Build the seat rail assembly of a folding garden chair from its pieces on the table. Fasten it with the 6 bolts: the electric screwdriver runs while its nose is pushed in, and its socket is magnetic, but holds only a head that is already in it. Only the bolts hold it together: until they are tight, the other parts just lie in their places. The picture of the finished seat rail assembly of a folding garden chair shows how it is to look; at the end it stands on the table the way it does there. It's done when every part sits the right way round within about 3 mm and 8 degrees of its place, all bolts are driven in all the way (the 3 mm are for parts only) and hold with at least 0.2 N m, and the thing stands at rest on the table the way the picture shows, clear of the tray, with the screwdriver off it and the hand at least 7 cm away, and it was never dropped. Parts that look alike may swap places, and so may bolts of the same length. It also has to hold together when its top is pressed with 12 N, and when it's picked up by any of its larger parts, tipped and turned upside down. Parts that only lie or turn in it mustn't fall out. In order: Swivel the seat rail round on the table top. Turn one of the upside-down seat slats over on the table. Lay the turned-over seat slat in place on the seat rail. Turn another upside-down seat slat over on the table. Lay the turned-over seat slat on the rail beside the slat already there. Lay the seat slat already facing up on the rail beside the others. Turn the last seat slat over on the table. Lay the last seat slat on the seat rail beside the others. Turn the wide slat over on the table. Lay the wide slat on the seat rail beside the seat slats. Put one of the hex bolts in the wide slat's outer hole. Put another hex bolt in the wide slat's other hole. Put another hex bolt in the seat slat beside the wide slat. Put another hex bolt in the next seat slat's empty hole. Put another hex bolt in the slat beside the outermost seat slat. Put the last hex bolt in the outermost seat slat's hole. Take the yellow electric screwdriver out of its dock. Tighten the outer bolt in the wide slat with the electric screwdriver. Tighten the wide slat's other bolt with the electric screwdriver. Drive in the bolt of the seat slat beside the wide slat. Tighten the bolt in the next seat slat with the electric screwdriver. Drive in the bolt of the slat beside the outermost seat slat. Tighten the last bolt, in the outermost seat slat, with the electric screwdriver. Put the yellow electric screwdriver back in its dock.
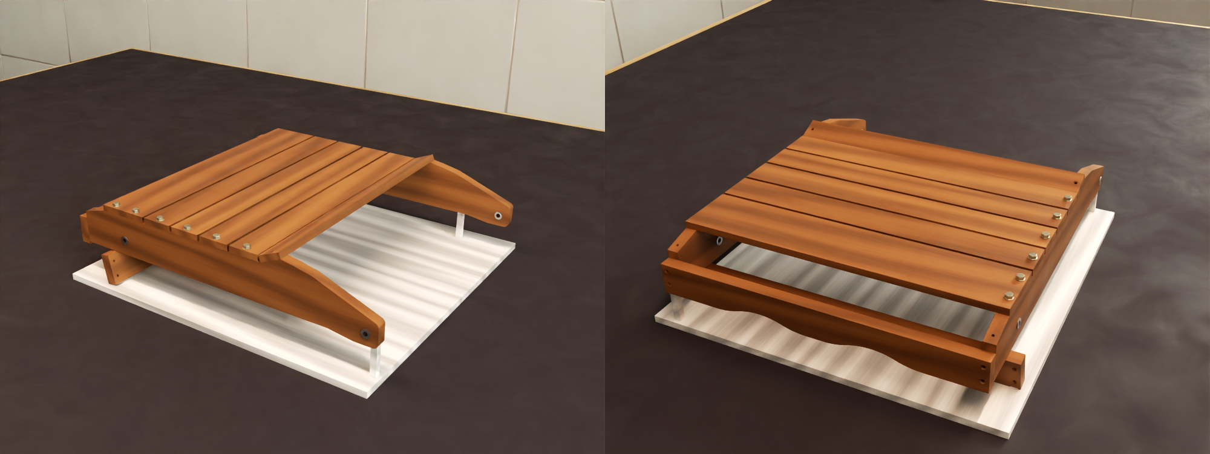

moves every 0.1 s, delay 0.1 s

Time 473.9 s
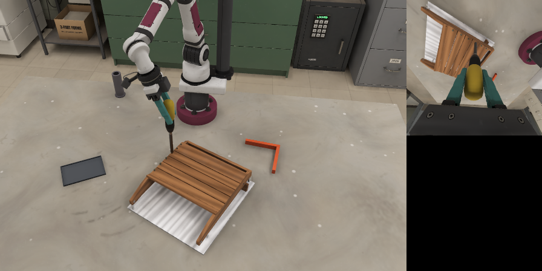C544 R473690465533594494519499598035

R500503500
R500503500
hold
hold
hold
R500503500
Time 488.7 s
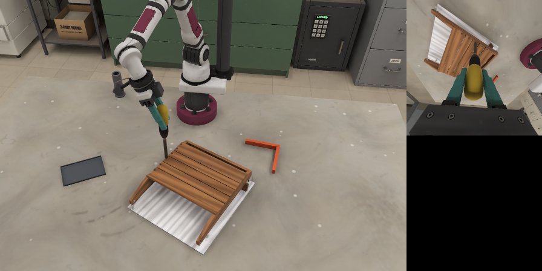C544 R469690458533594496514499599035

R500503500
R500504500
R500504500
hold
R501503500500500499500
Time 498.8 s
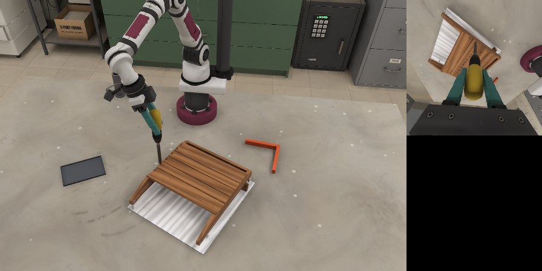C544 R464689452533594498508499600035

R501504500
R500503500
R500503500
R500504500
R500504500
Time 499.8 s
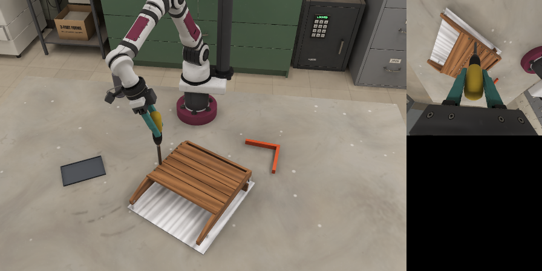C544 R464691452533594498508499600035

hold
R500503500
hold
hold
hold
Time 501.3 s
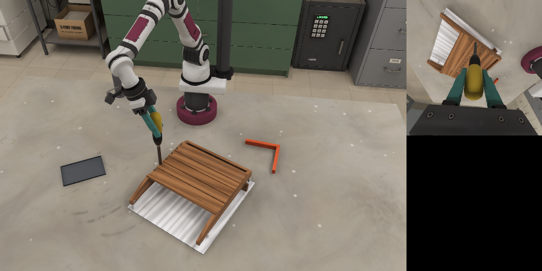C544 R464691452533594498508499600035

hold
hold
hold
hold
hold
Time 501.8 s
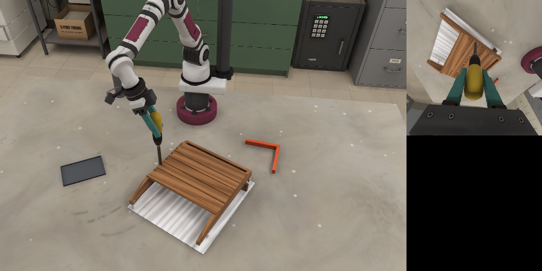C544 R464692452533594498508499600035

hold
hold
R501503500
hold
hold
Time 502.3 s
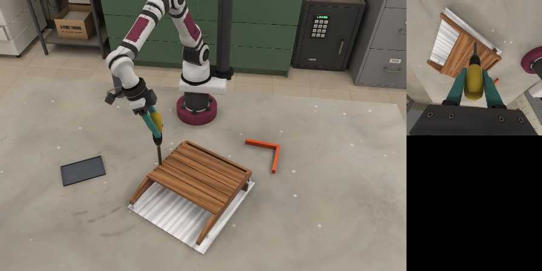C544 R465692452533594498508499600035

R500502500
hold
hold
R500503500
hold
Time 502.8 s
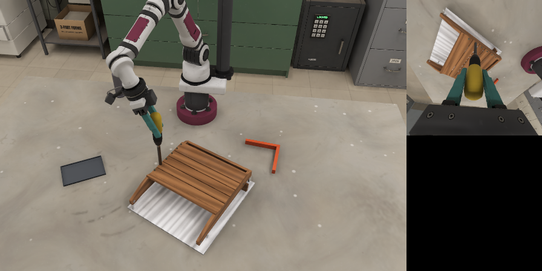C544 R465692452533594498508499600035

hold
hold
hold
hold
R500503500
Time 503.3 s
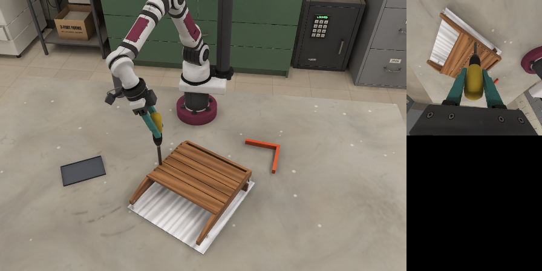C544 R465692452533594498508499600035

hold
hold
hold
hold
hold
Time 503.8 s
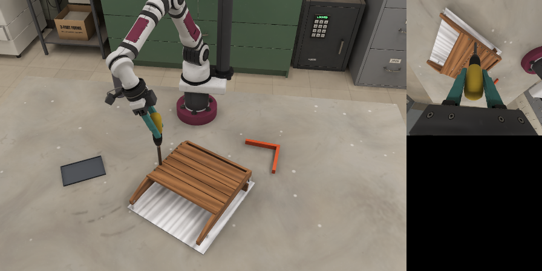C544 R464692452533594498508499600035

hold
hold
hold
hold
R500503500
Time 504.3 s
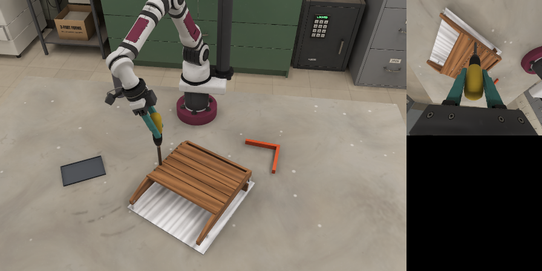C544 R464692452533594498508499600035

hold
R500503500
hold
R500503500
hold
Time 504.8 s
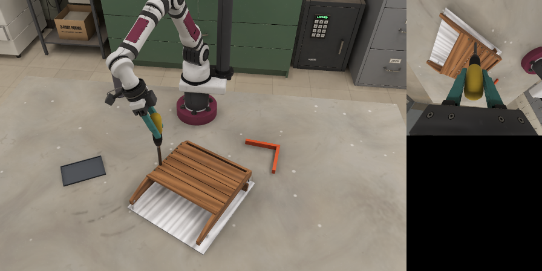C544 R464692452533594498508499600035

R500504500
hold
hold
hold
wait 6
R501501500500499500500
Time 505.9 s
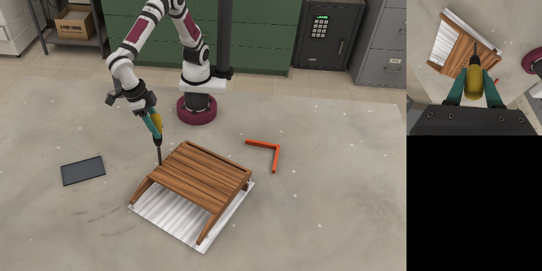C544 R464693452533594498508499600035

R501498501500496500500
R500496501500495500500
R500495500
R499492497500499500500
R495491493
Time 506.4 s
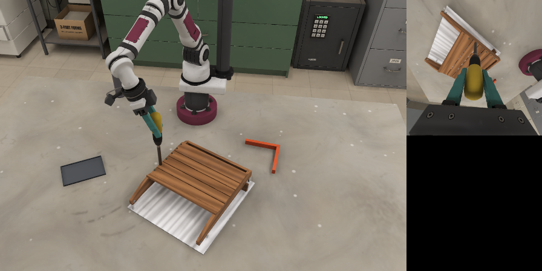C544 R465691452533594500504499600035

R492494488
R489496484
R491498486
R495499493
hold
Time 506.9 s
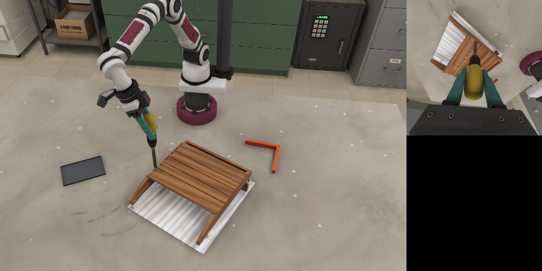C544 R461689446533594500503498600035

hold
hold
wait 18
R500501500
R500504500
R500504500
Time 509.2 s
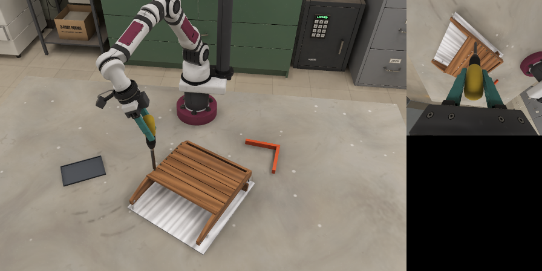C544 R460689445533594500503499600035

R500502500
R500502500
R500503501
R500503501
R500504500
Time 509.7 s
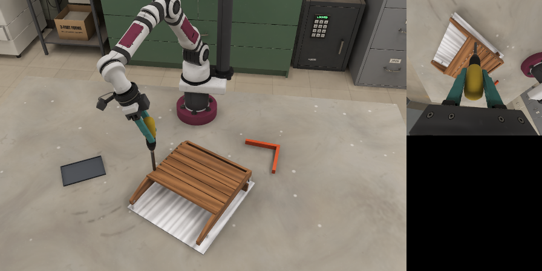C544 R460691445533594500503499600035

R500503500
hold
hold
hold
hold
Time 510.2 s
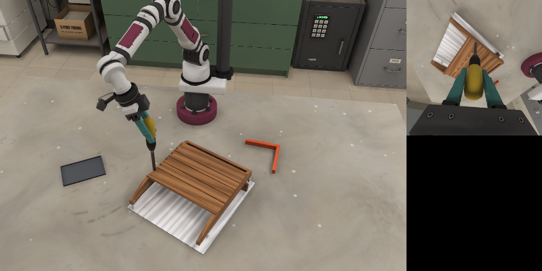C544 R460691445533594500503499600035

hold
hold
hold
hold
R500503500
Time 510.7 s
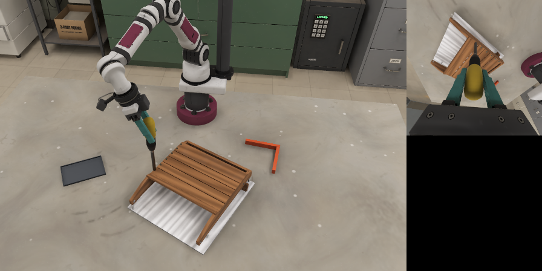C544 R460691445533594500503499600035

hold
hold
hold
hold
hold
